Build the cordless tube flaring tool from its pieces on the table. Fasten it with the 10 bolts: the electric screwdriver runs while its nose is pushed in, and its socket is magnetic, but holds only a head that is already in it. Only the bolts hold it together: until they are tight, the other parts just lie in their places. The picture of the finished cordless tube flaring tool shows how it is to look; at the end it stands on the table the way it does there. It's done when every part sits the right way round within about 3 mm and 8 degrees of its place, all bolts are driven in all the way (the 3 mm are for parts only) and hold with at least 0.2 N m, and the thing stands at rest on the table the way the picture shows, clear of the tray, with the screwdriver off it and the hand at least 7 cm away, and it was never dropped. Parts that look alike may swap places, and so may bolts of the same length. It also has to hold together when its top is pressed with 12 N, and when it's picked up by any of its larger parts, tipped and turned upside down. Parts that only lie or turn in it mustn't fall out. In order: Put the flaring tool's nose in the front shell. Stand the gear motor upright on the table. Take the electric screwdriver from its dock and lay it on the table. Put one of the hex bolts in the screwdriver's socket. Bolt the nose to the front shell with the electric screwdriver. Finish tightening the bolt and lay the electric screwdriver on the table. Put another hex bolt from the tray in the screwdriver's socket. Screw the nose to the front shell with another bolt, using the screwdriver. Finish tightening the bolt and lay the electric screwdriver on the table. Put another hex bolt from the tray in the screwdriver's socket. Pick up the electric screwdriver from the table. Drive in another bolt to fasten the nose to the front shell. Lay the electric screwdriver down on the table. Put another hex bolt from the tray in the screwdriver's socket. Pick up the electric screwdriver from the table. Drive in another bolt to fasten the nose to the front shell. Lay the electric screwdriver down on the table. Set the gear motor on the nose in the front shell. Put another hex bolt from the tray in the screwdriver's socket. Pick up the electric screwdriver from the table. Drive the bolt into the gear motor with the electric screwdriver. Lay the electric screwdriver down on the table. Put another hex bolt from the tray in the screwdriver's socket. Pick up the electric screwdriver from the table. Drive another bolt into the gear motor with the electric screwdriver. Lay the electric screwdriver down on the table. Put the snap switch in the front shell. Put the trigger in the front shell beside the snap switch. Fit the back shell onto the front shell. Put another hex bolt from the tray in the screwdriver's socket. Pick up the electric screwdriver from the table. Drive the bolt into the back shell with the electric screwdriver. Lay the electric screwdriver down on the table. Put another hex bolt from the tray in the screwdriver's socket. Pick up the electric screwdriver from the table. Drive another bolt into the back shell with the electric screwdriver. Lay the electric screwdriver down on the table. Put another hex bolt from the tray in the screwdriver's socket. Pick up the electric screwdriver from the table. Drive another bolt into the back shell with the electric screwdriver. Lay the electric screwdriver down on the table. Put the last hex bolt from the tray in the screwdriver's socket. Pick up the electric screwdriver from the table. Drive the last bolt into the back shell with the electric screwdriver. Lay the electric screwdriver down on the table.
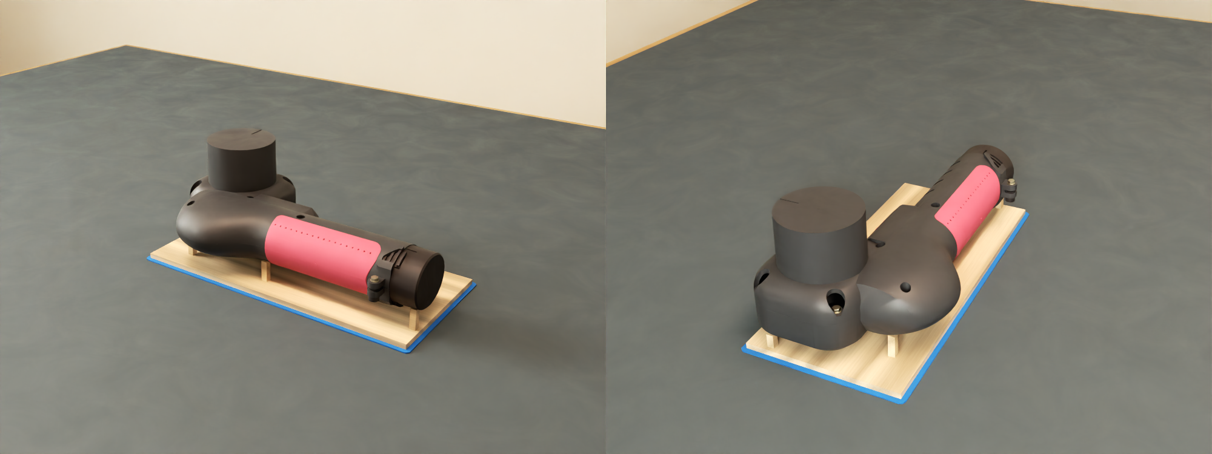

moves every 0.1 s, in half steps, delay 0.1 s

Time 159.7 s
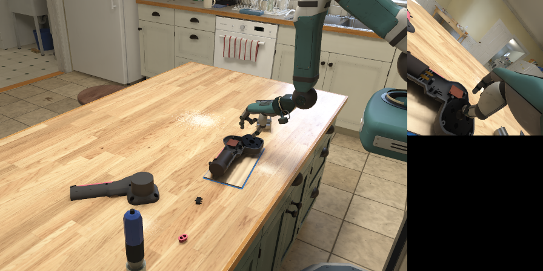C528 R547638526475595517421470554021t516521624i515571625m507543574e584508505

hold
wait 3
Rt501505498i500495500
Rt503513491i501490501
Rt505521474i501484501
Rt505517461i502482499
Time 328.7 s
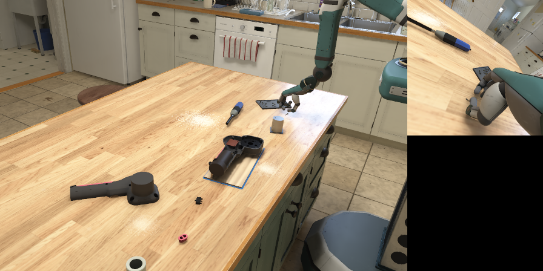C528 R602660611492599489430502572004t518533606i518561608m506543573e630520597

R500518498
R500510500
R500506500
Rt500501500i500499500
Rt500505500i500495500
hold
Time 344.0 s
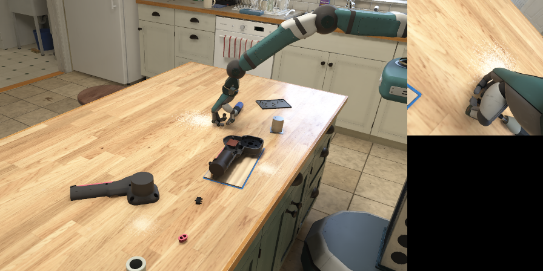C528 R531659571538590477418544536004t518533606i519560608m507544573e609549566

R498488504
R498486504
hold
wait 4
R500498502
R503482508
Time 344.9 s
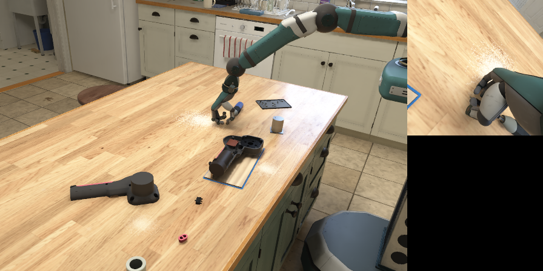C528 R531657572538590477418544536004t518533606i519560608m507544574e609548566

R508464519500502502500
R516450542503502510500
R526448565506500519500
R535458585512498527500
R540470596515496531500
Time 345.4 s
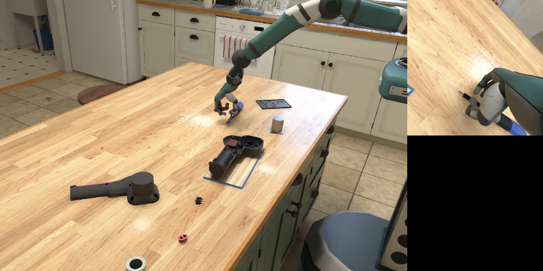C528 R534648580531593479415537538004t518533606i519560608m507544574e612535570

R540480596519494532500
R536484592521494532500
R533490579520496528500
R530498567516500520500
R524506550509502511500
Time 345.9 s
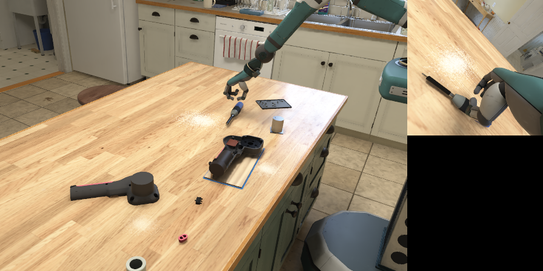C528 R543643605503600497407504538004t518533606i519560608m507544574e621520581

R515512535504504504500
R508512521
hold
hold
R500498502
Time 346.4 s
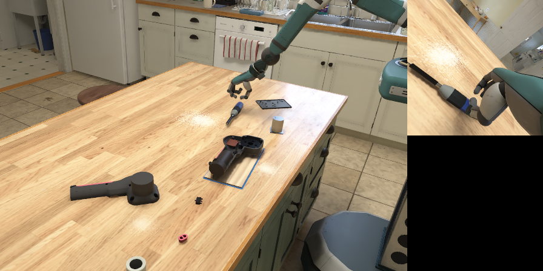C528 R546645611500600500408500539004t518533606i519560608m507544574e621521583

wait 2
Rt500499502i499502503m500500502
Rt500491510i499512512m499501514
Rt501475518i500529518m498514535
Rt499463515i503538513m499542547
Rt500465507i506531504m501554536
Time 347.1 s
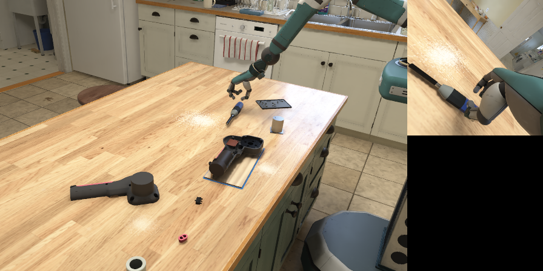C528 R546645612500600500408500540021t518524617i517574621m506545590e621521583

Rt498479500i506516498m502548516
Rt498490498i504506498m501525501
Rm500512499
hold
hold
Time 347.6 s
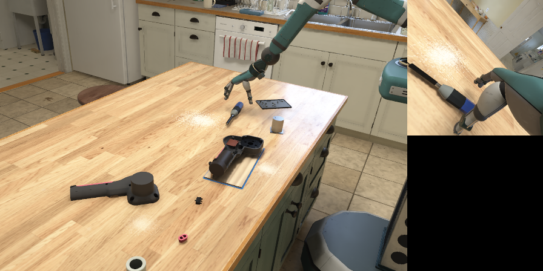C528 R546645611500600500408500540096t516488623i524602625m506605625e621521583

hold
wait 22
R500506496502498500500t499517501i500490500m500488500
R497516490502496500500
R495532486502494498500t500515501m500488500
R495544484504492498500t500506500i500492499m500488500
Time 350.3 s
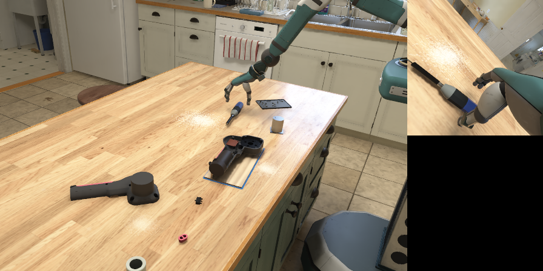C528 R545648610500600501407500537074t515504624i524592626m506595625e620524583

R497546486504492498500t500506500i500491500m500489500
R497536492502496500500t500510500i500497500m500498500
R498524498t501522498i500493500m500494499
R498514500t502531495i499488499m500489498
R500508498t501521496m500488498
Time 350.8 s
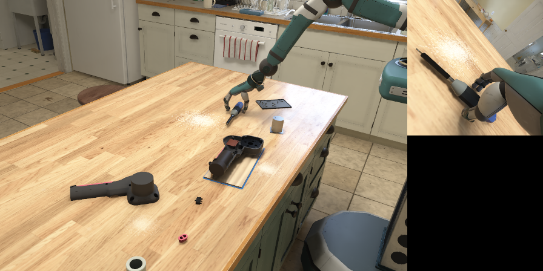C528 R544656608501600503406500534048t516520624i524583626m506584625e618530583

Rt499484501i500503500m500502501
Rt499476502
Rt500473501
Rt500502501i501495500m500495500
Rt500506500i500495500m500495500
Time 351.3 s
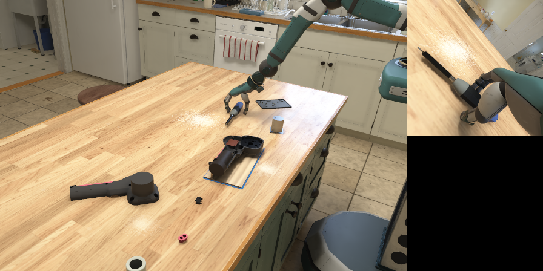C528 R544657608501600502406500534060t515507624i524582625m506582625e617531583

Rt500505500i500495500m500495500
Rt500503500i500495500m500495500
Rt500504500i500495500m500495500
Ri500495500m500495500
Rt500504500i500495500m500495500
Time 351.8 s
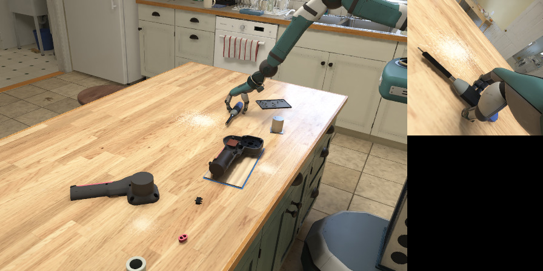C528 R544657608501600502406500534041t515517624i524573625m506573625e617530583

Rt500504500i500495500m500495500
R500500500t500505500i500500499m501500500
Rt500505500i500501500
Rt500505500
Rt500505500
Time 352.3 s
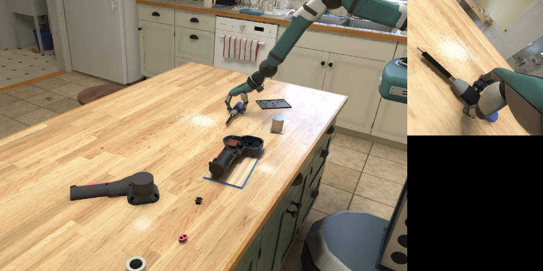C528 R544657608501600502406500534034t515523625i524572625m507572626e617531583

Rt500505500
Rt500505500
Rt500505500
Rt500505498i500496499m499496499
Rt501516495i499490498m499490497
Rt503527490i498485496m499485495
Rt503529489i498484496m499485495
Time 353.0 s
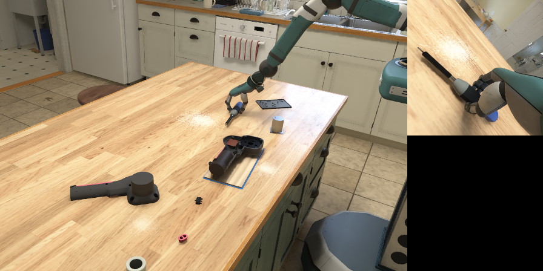C528 R544657608501600502406500534026t515529624i524570625m506571625e617531583

hold
Rt503529489
hold
hold
Rt503529488
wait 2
Rm500485495
R500488498i498484496
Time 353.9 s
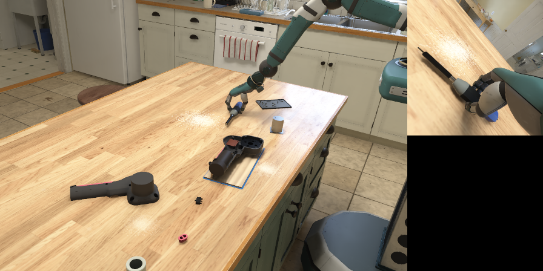C528 R544657608501600502406500534026t515529624i524570625m506571625e617531583

R501466492500498500500
R493442483504490500500t503528489
R478422474512478497500
R463422465518466496500
R452432456524456496500
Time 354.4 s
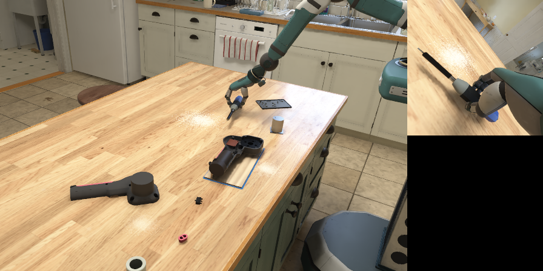C528 R543647605501600506404499527026t515529624i524570625m506571625e619523580

R449446445528452499500
R452452433530450501500
R457452422530450503500
R461450414530450507500
R468448409529452509500
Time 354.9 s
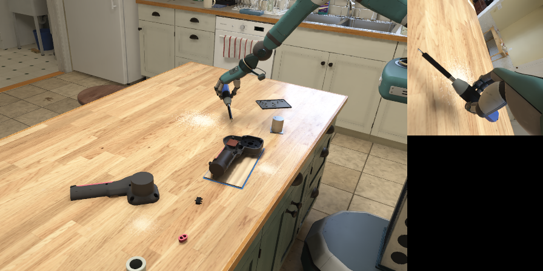C528 R529632589493594533402499480026t515529624i524570625m506571625e619516567

R474448405531454513500
R482452404531454515500
R490454405531456517500
R500454406528460521500
R511456405528462523500t502528489
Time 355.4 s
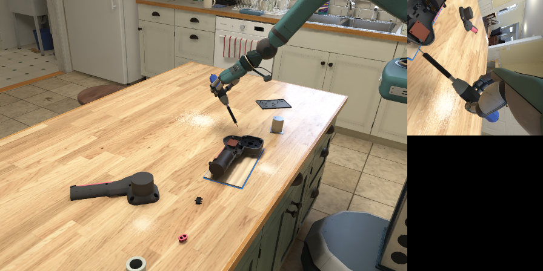C528 R523620569468581548416499445026t516529624i524571625m506570625e622510558

R519458405528462527500
R526458406527464531500
R536460409527466533500
R546460412527468535500
R556464417527470539500t501528489
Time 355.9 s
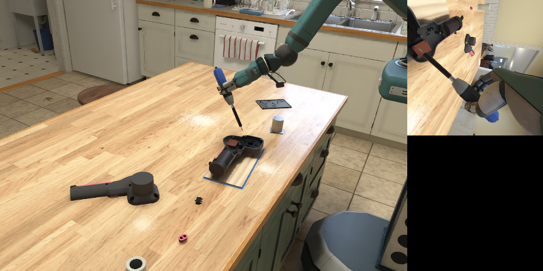C528 R528607543431553549441499419026t516529624i524571625m506570625e628502545

R563470423526474543500
R568478432524476546500
R574488440524480548500
R569504448520482544500
R554524457513488531500
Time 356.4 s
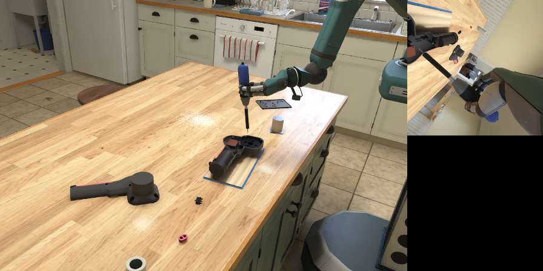C528 R544599524408510539461500408026t516529624i524570625m506570625e626506535

R535536469506492519500
R520536480503494508500
R509526487
hold
hold
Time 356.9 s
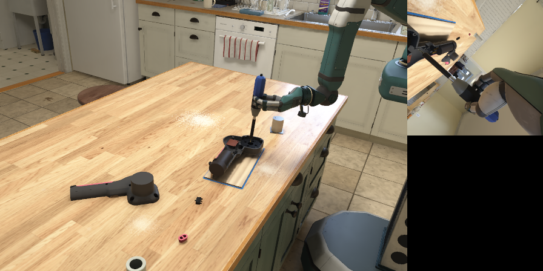C528 R551607517406497534466500406026t516529624i524571625m506570625e621516530

R500498500
Rt501528489
hold
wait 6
Rt500528489
hold
